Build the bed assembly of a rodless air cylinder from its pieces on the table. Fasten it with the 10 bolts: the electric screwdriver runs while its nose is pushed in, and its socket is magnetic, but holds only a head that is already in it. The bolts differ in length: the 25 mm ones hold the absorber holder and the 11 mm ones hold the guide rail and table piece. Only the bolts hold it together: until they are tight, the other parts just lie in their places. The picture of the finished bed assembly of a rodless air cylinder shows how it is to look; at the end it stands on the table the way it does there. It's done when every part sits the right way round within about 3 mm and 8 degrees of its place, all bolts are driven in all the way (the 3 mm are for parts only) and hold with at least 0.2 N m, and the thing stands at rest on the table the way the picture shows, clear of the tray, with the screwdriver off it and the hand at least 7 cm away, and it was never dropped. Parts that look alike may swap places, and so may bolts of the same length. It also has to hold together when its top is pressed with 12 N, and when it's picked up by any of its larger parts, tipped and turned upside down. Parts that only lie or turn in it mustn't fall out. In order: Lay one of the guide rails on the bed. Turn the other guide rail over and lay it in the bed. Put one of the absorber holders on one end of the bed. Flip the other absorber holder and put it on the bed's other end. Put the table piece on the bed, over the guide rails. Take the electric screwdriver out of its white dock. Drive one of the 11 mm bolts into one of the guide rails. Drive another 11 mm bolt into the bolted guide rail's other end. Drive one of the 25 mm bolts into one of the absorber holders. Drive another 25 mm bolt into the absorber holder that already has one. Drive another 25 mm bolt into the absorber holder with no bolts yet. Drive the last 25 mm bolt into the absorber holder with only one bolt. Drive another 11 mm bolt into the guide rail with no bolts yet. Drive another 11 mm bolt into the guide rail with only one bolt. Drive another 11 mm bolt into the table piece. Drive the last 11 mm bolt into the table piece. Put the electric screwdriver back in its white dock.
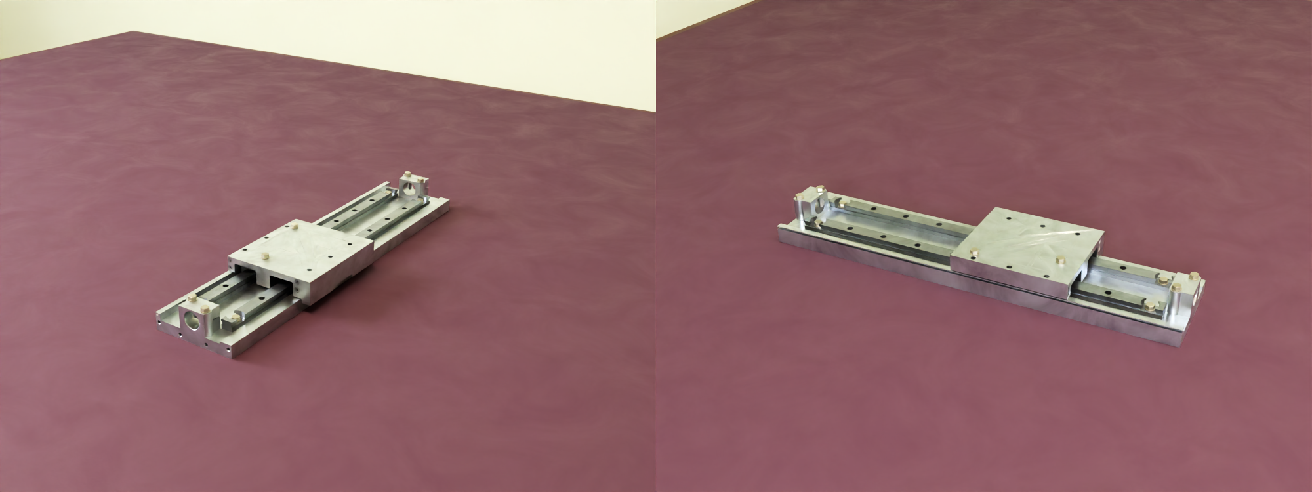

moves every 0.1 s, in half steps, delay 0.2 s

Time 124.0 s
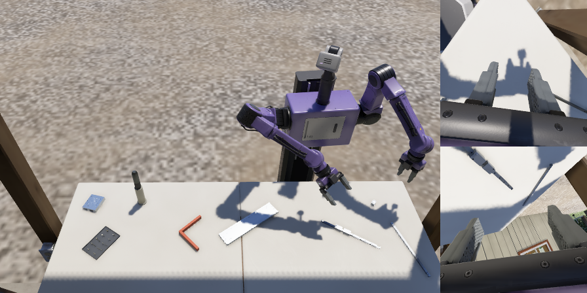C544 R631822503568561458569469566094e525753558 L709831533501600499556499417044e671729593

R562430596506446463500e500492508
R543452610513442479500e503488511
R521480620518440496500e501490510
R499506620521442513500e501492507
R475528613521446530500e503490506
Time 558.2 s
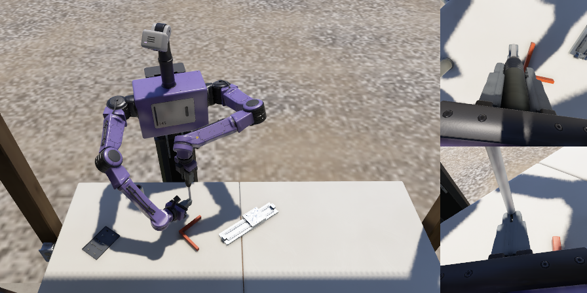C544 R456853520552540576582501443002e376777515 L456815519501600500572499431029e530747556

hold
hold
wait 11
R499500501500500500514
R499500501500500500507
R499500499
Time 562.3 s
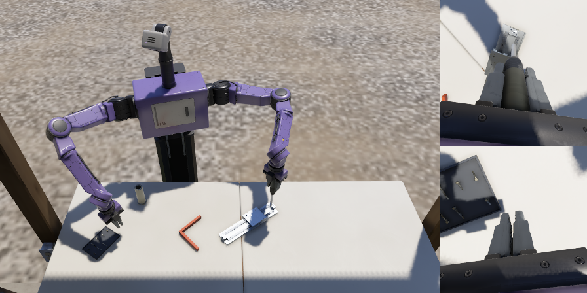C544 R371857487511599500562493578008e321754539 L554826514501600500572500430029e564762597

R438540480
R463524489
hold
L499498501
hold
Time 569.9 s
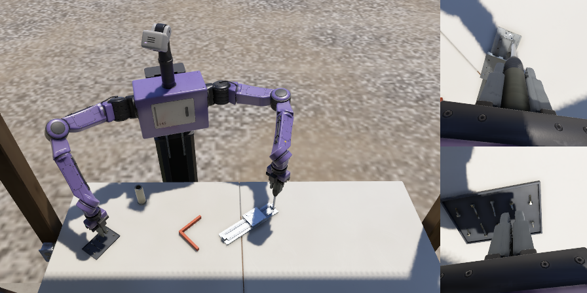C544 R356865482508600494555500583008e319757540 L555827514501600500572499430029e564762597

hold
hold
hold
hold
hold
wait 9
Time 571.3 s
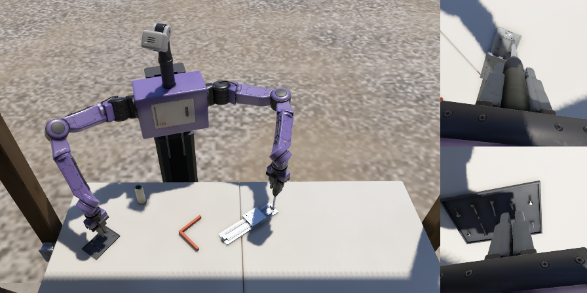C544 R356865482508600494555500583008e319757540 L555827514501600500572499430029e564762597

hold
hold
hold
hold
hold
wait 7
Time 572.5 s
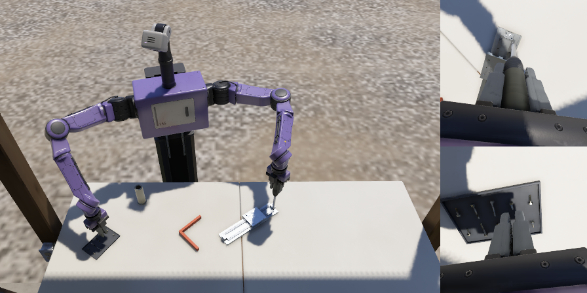C544 R356865482508600494555500583008e319757540 L555827514501600500572499430029e564762597

hold
hold
hold
hold
hold
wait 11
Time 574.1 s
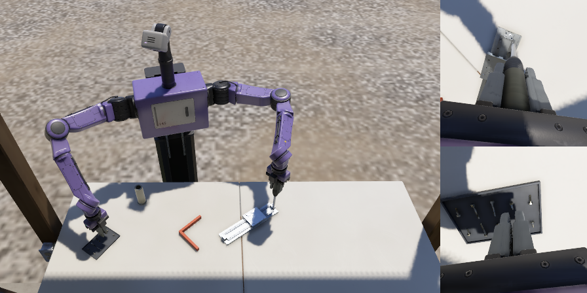C544 R356865482508600494555500583008e319757540 L555827514501600500572499430029e564762597

hold
hold
hold
hold
hold
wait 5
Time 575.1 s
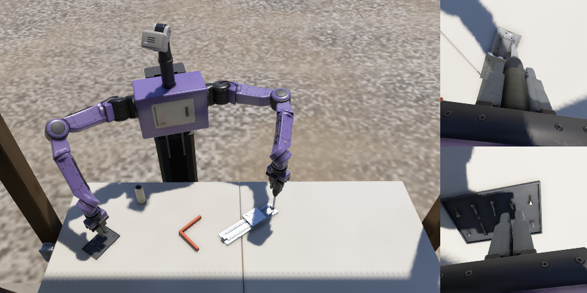C544 R356865482508600494555500583008e319757540 L555827514501600500572499430029e564762597

hold
hold
hold
hold
hold
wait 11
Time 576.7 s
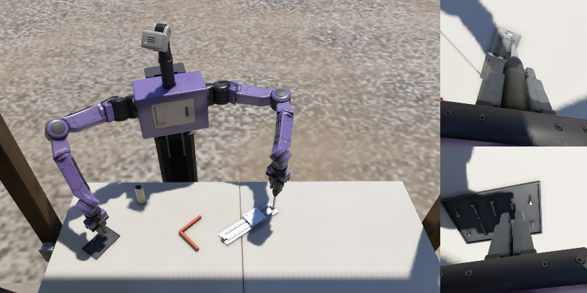C544 R356865482508600494555500583008e319757540 L555827514501600500572499430029e564762597

hold
hold
hold
hold
hold
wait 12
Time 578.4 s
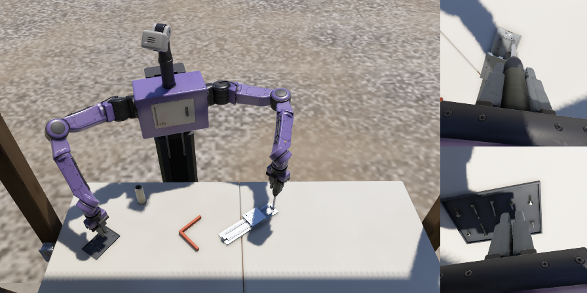C544 R356865482508600494555500583008e319757540 L555827514501600500572499430029e564762597

hold
hold
hold
hold
hold
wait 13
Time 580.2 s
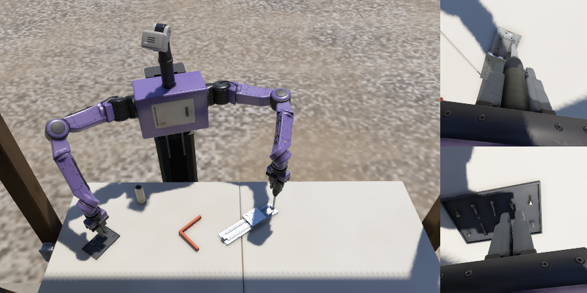C544 R356865482508600494555500583008e319757540 L555827514501600500572499430029e564762597

hold
hold
hold
hold
hold
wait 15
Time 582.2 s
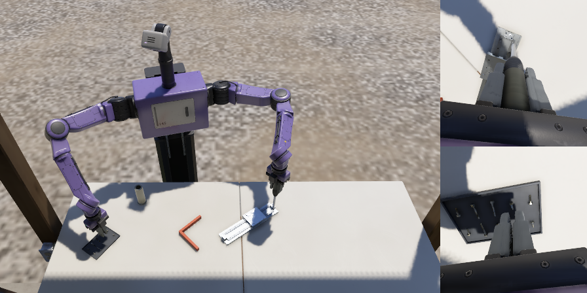C544 R356865482508600494555500583008e319757540 L555827514501600500572499430029e564762597

hold
hold
hold
hold
hold
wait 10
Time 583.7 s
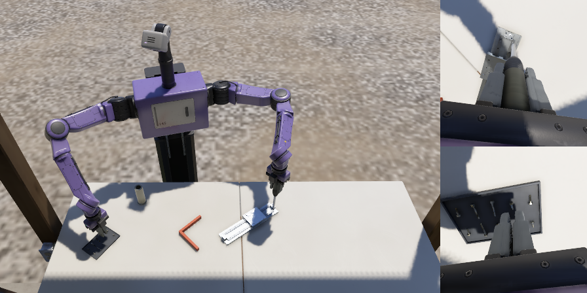C544 R356865482508600494555500583008e319757540 L555827514501600500572499430029e564762597

hold
hold
hold
hold
hold
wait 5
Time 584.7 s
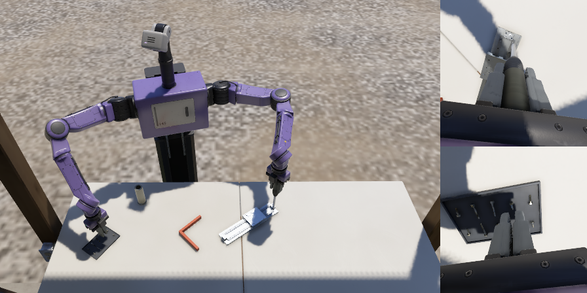C544 R356865482508600494555500583008e319757540 L555827514501600500572499430029e564762597

hold
hold
hold
hold
hold
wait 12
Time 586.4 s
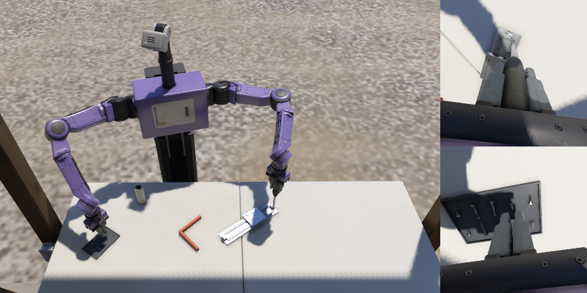C544 R356865482508600494555500583008e319757540 L555827514501600500572499430029e564762597

hold
hold
hold
hold
hold
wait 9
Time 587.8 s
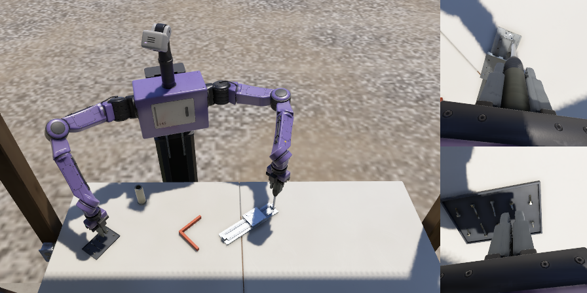C544 R356865482508600494555500583008e319757540 L555827514501600500572499430029e564762597

hold
hold
hold
hold
hold
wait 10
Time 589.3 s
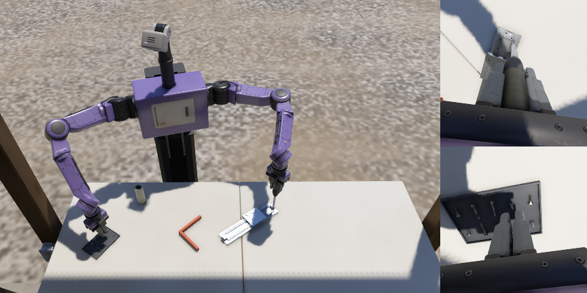C544 R356865482508600494555500583008e319757540 L555827514501600500572499430029e564762597

hold
hold
hold
hold
hold
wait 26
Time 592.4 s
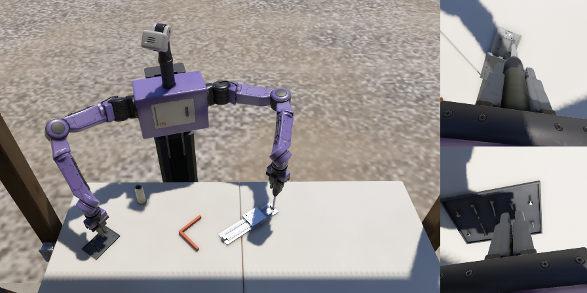C544 R356865482508600494555500583008e319757540 L555827514501600500572499430029e564762597

hold
hold
hold
hold
hold
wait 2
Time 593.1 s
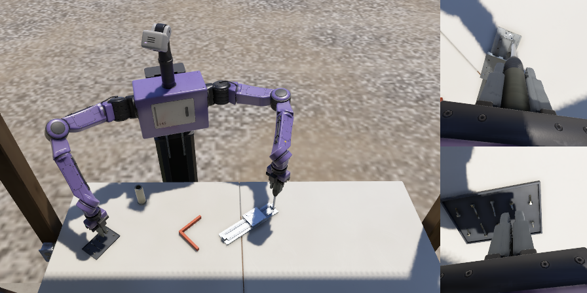C544 R356865482508600494555500583008e319757540 L555827514501600500572499430029e564762597

L499500501
L497504500
L496510501
L496516501
L496518501
L496518501
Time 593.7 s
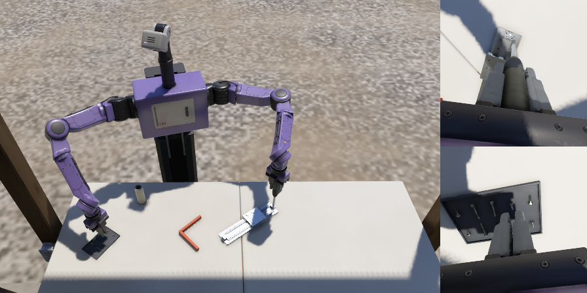C544 R356865482508600494555500583008e319757540 L555829514501600500572499430029e564763597

L497514500
L499510501
L499508501
hold
L500504500
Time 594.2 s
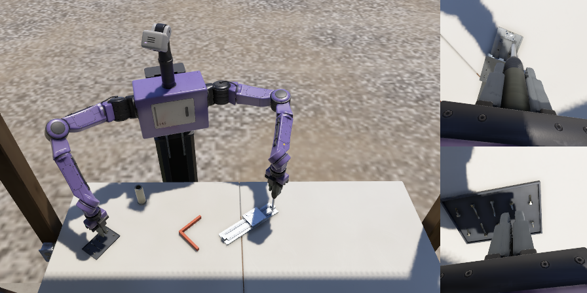C544 R356865482508600494555500583008e319757540 L554832514501600500572499430029e564763597

L500502500
L500502500
hold
hold
hold
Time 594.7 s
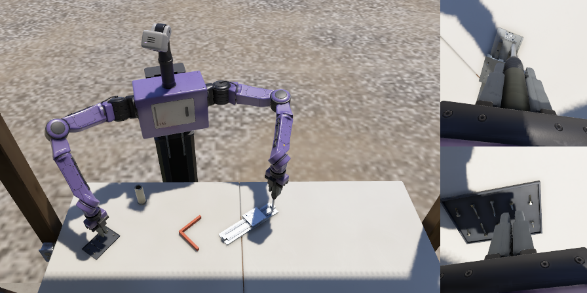C544 R356865482508600494555500583008e319757540 L554833514501600500572499430029e564764596

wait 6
L500500500
L500504500
L500508500
L500510500
L499508501
L499510501
L500512500
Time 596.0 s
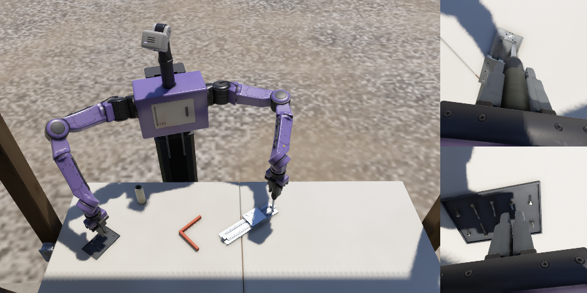C544 R356865482508600494555500583008e320757540 L554834514501600500572499431029e564764596

hold
L500512500
L500510500500500500500
hold
hold
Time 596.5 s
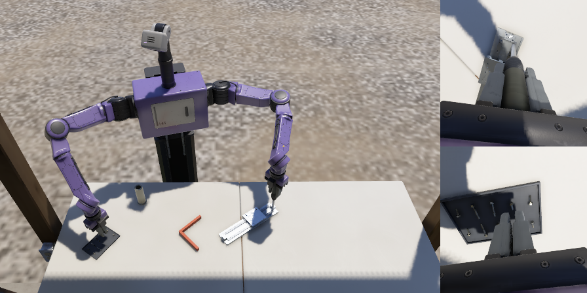C544 R356865482508600494555500583008e320757540 L554835514502600500572499431029e564764596

L501510501
hold
hold
hold
hold
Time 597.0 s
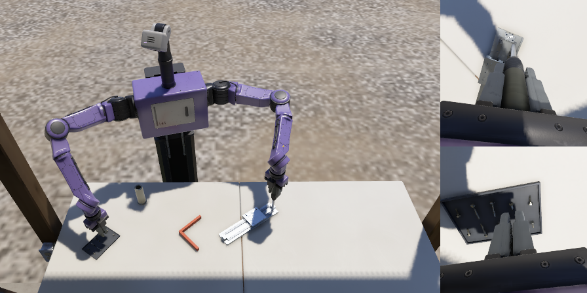C544 R356865482508600494555500583008e320757540 L554835514502600500572499431029e564764596

hold
hold
hold
L501510501
hold
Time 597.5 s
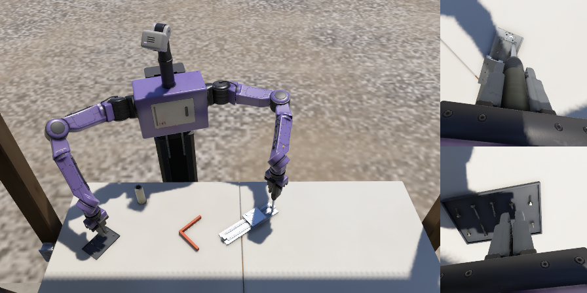C544 R356865482508600494555500583008e320757540 L554835514502600500572499431029e564764596

hold
hold
hold
L501510501
hold
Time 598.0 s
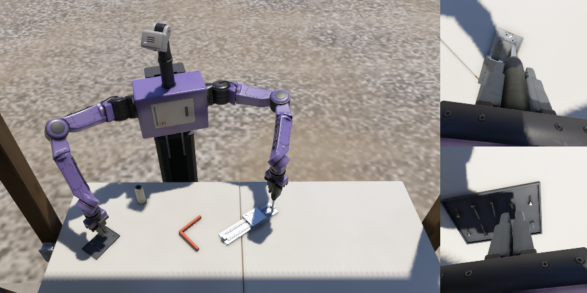C544 R356865482508600494555500583008e320757540 L554835514502600500572499431029e564764596

hold
hold
hold
L501510501
hold
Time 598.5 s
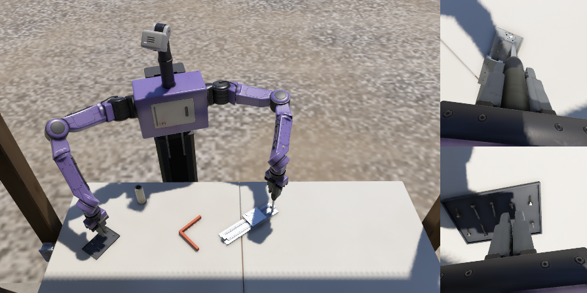C544 R356865482508600494555500583008e320757540 L554835514502600500572499431029e564764596

hold
hold
L501510501
hold
hold
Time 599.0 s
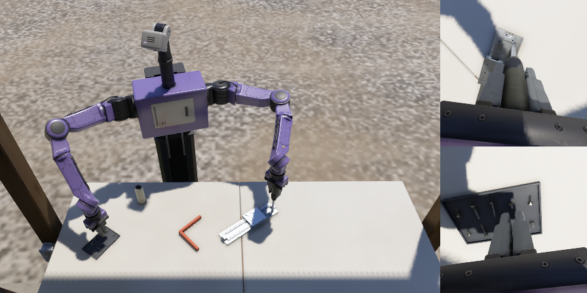C544 R356865482508600494555500583008e320757540 L554835514502600500572499431029e564764596

L500510500
hold
hold
L501510501
hold
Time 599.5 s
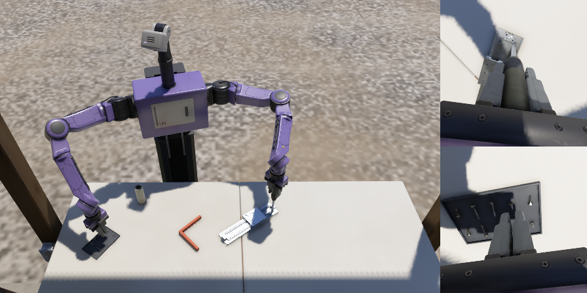C544 R356865482508600494555500583008e320757540 L554835514502600500572499431029e564764596

L501510501
hold
hold
hold
hold
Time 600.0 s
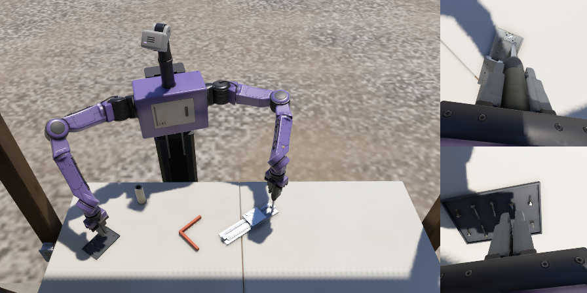C544 R356865482508600494555500583008e320757540 L554836514502600500572499431029e564764596

L501510501
hold
hold
L500510500
hold
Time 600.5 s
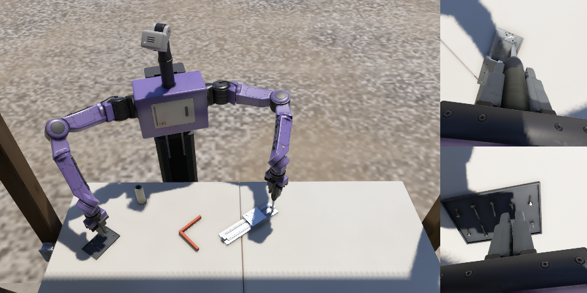C544 R356865482508600494555500583008e320757540 L554836514502600500572499431029e564764596

hold
hold
hold
hold
hold
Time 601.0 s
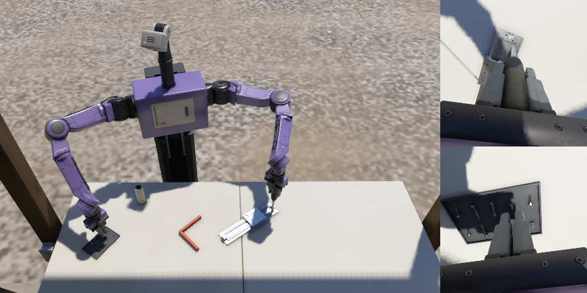C544 R356865482508600494555500583008e320757540 L554836514502600500572499431029e564764596

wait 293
R500506500 L501502501
R500514500 L501490501
R501522499e503512494 L501474501e501500507
R501528499500498500500 L501460501
R501526499 L500446500
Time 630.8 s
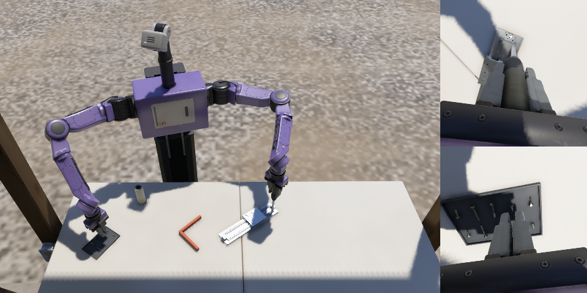C544 R356867482508600495555500583008e320758540 L554835514502600500572499431029e564764596

R499522501 L499444501
R500516500 L497458500
R500512500 L500476500
hold
R500504500
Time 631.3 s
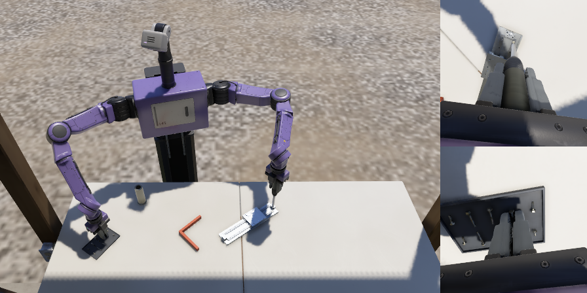C544 R356871482508600495555500584008e321760538 L554826514502600500572499431029e564762597

R500504500
hold
hold
hold
hold
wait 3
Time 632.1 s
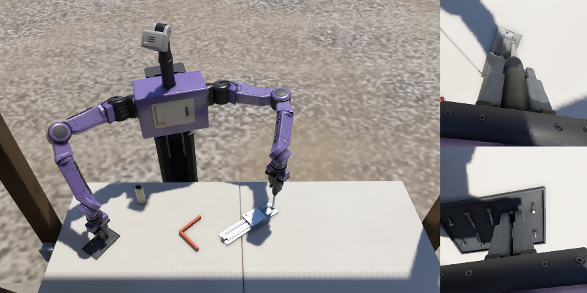C544 R356872482508600494555500584008e322760538 L555826514502600500572499431029e564762597

hold
hold
hold
hold
hold
R500504500499500499492
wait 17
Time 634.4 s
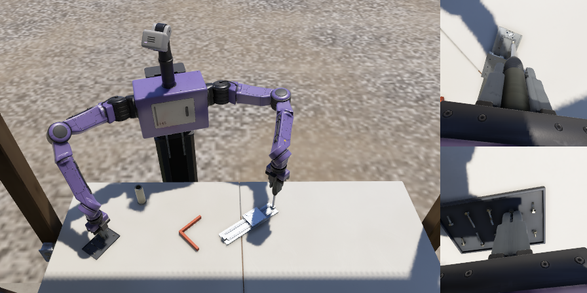C544 R356872482508599494555501584002e321760538 L555826514502600500572499431029e564762597

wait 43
R500498500 L497492500
R500482500 L494478500
R508464503504504499500 L483460500
R534448514513516493500 L459452504500504500500
R562446528523528489500 L428452507500508500500
R592462541535540484500 L402460507500510500500
R610478548542548483500e542490457 L385468507500512500500e493488479
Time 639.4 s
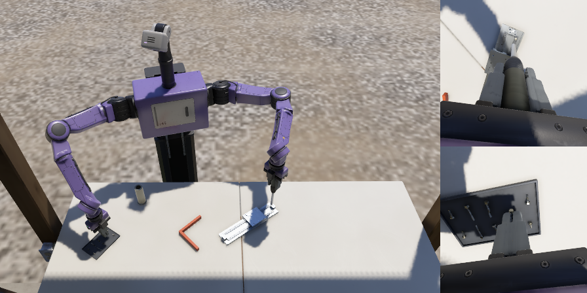C544 R360865483511599498560495580002e321757539 L550819515502600500571499430029e564760597

R622490548549552484500 L378476506500512500500
R626492549551554486500 L374482507501512501500
R626492549554552489500 L371482507501512501500
R625490551555552490500e562516452 L368482507501512501500
R626488549557550494500 L368482507500512500500e473482445
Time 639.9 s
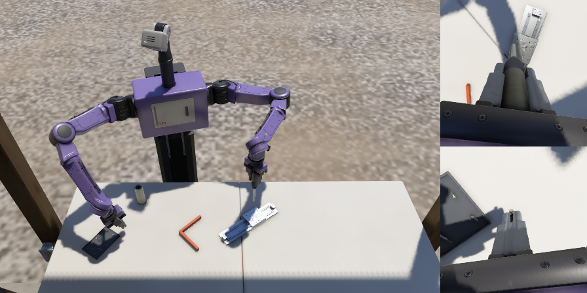C544 R384862493524594523581467549002e331756530 L526814516502600500565499424029e562757591

R626488549559550497500 L370482506500512500500
R626490549559548500500 L371482507499512501500
R623488549562546503500 L371480507499512501500
R623488549562542506500 L371480507499514501500e452478435
R623486549564540507500 L371480507501512501500
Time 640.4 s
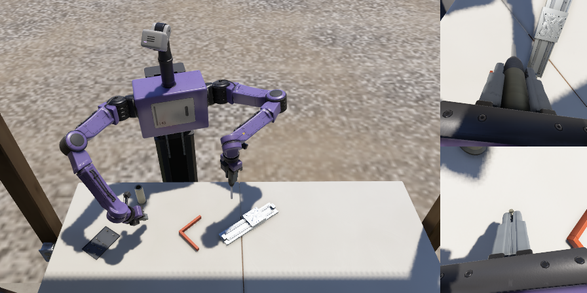C544 R409859503537579548590456503002e345760521 L500811517502600500558499419029e555752580

R623486546564538510500 L373482506501512501500
R623486546566536513500 L376484506499512501500e435480435
R622486545568532514500 L380490507499510501500
R622486545566528515500 L385494507499508501500
R616486542565524517500e581570498 L395502506e433492448
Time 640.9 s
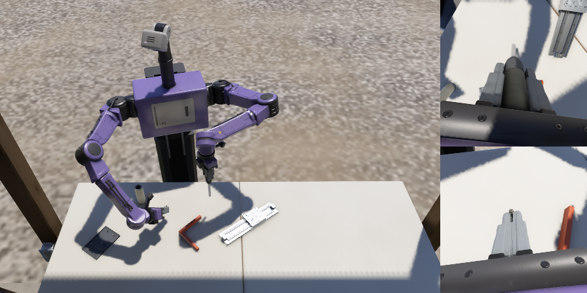C544 R433856513548555568588471462002e362770516 L474808518502600499551499414029e543747566

R606486538559520517500 L408506504
R585490531548516514500 L425510502
R561492521535510510500 L445508502
R535494513520506506500 L467506501
hold
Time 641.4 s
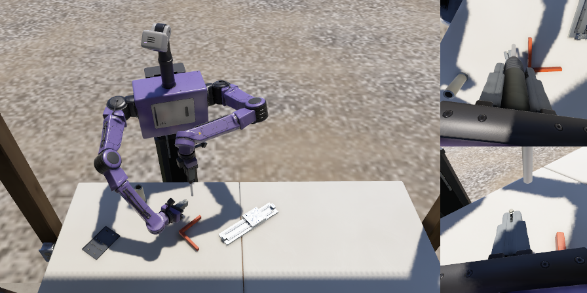C544 R453853519553532579583499445002e376781516 L456809519501600500550499413029e530746557

hold
hold
L500498500500502500500
hold
hold
hold
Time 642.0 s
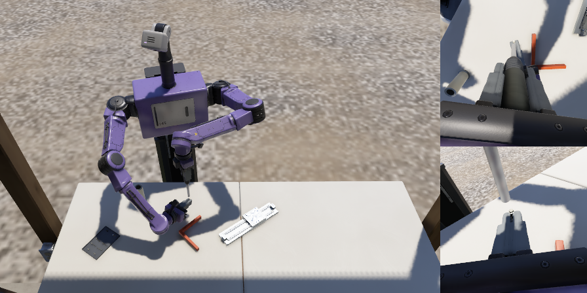C544 R455853520553529579583502444002e377783516 L454810519501600499549499413029e529746556

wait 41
L501500501
L501506501
L503512503
L504518504500502500500
L504518504
L503516503e503516497
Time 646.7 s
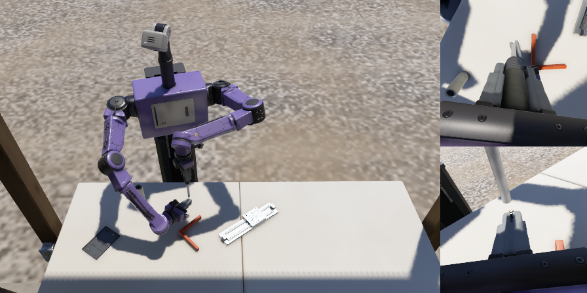C544 R455853520553529579583502444002e377783516 L455811519501600499549499413029e529747556

L501512501
L499510501
hold
L499504501
L500502500
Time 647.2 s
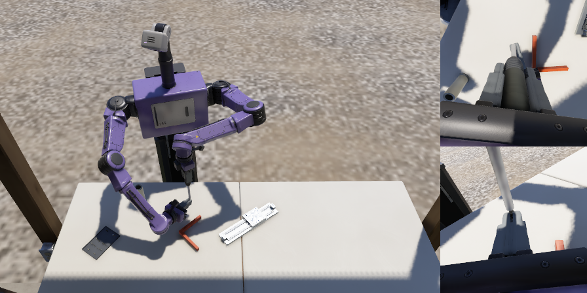C544 R455853520553529579583502444002e377783516 L455814520501600499548499412029e530749556

L500502500
L500502500500502500500
L500502500500506500500
L500502500500510500500
L499500501500512500500
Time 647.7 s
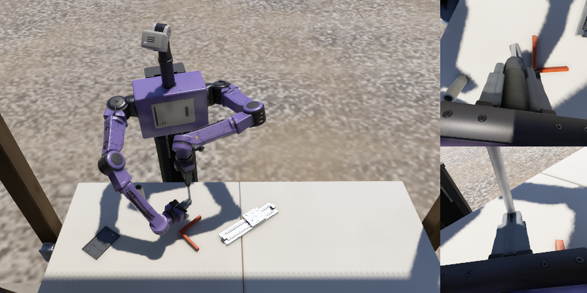C544 R455853520553529579583502444002e377783517 L455815520501600499548499412029e530749556

L499498501500510500500
hold
hold
hold
hold
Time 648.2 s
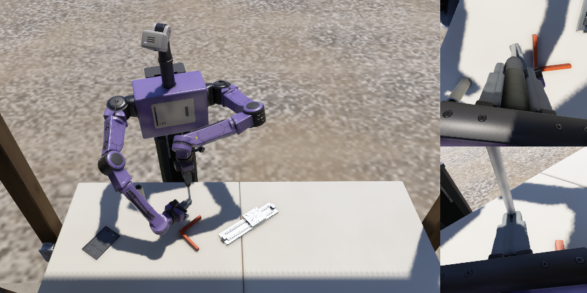C544 R455853520553529579583502444002e377783516 L455815520502600499542499409029e530750556

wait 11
R500500500500500500515
R500500500500500500507
hold
hold
L501498501
